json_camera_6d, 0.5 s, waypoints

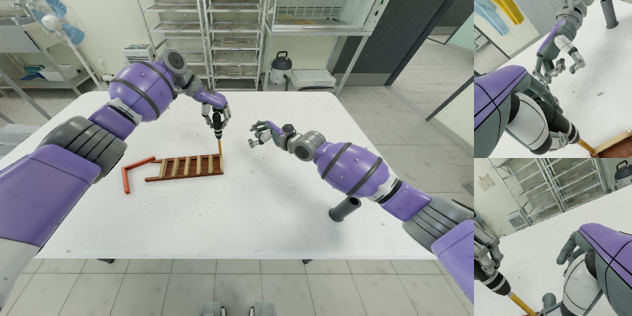R 43 -82 591, -87 21 46, 15 -76 63, 29, tips 16 17 107, 16 77 108, 6 44 74, -10 40 66. L -68 -122 571, 3 64 76, -99 11 -5, 22, tips 16 -25 125, 25 -62 125, 7 -61 126, -10 -43 56. Base. Head 0 50. Camera 1306, 0 -64 -77
{"right": {"position": [0.043, -0.082, 0.591], "rotation": [-0.477, -0.617, -0.626, 0.152, -0.759, 0.633], "gripper": 0.029, "thumb": [0.016, 0.017, 0.107], "index": [0.016, 0.077, 0.108], "middle": [0.006, 0.044, 0.074], "ring": [-0.010, 0.040, 0.066]}, "left": {"position": [-0.068, -0.122, 0.571], "rotation": [0.114, 0.757, -0.643, -0.993, 0.108, -0.048], "gripper": 0.022, "thumb": [0.016, -0.025, 0.125], "index": [0.025, -0.062, 0.125], "middle": [0.007, -0.061, 0.126], "ring": [-0.010, -0.043, 0.056]}, "base": [0.000, 0.000, 0.000], "head": [0.000, 0.873]}

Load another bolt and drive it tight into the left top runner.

{"right": {"position": [0.043, -0.082, 0.591], "rotation": [-0.477, -0.617, -0.626, 0.152, -0.759, 0.633], "gripper": 0.029, "thumb": [0.016, 0.017, 0.107], "index": [0.016, 0.077, 0.108], "middle": [0.006, 0.044, 0.074], "ring": [-0.010, 0.040, 0.065]}, "left": {"position": [-0.067, -0.123, 0.570], "rotation": [0.113, 0.756, -0.645, -0.993, 0.108, -0.047], "gripper": 0.007, "thumb": [0.017, -0.047, 0.118], "index": [0.022, -0.052, 0.122], "middle": [0.006, -0.051, 0.121], "ring": [-0.010, -0.043, 0.056]}, "base": [0.000, 0.000, 0.000], "head": [0.000, 0.872]}
